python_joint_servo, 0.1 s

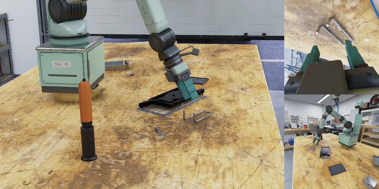R joints 33 51 13 112 9 -9 114, 505 -212 89, 45 -6 -89, -42 87 -27, 64. Camera 637 -1728 570, -19 94 -30, 98 19 -2
arm.servo_j([0.577, 0.894, 0.229, 1.960, 0.162, -0.153, 1.998])
arm.gripper.move(0.064)

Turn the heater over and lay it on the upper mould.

arm.servo_j([0.444, 0.908, 0.106, 1.854, 0.164, 0.030, 1.954])
